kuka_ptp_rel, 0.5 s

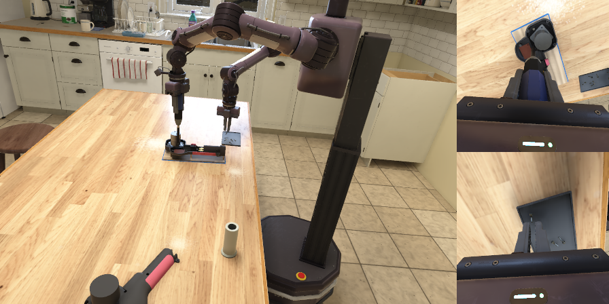R joints 70 22 -103 78 -66 -14 47, 467 -88 40, 0 0 -100, -99 -14 0, 8. L joints 105 24 -127 70 -68 26 -50, 582 219 224, -6 0 -100, -9 -100 0, 32. Torso joints 802. Base. Camera -20 1324 725, 27 -83 -48, -93 -36 9

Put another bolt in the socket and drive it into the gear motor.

R: PTP_REL {A1 -0.33, A2 -0.93, A3 -1.90, A4 -1.83, A5 2.13, A6 0.71, A7 -0.63}
R: GRIP(8.8)
L: PTP_REL {A1 -1.21, A2 -0.76, A3 -0.14, A4 -1.23, A5 0.72, A6 -0.17, A7 -0.02}
L: GRIP(0.0)
